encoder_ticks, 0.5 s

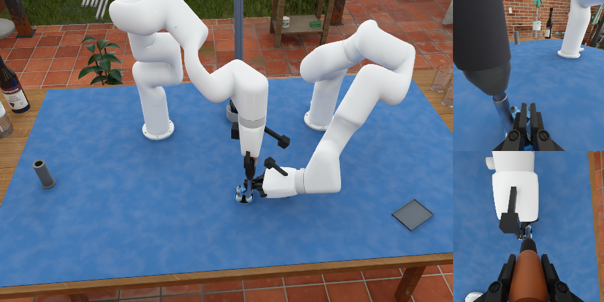R joints -1 8 42 112 -5 61 150, 447 -15 213, -1 2 -100, 95 -30 -1, 38. L joints -17 40 36 124 67 55 -151, 422 0 59, -28 -91 -31, -95 30 0, 5. Camera 1238 -154 1045, -70 6 -71, 8 100 0
2036,2138,2522,3326,1994,2746,3752,38,1855,2500,2460,3462,2815,2679,331,5

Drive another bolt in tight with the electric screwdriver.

2039,2135,2521,3326,1988,2747,3760,28,1855,2498,2460,3462,2815,2680,334,8
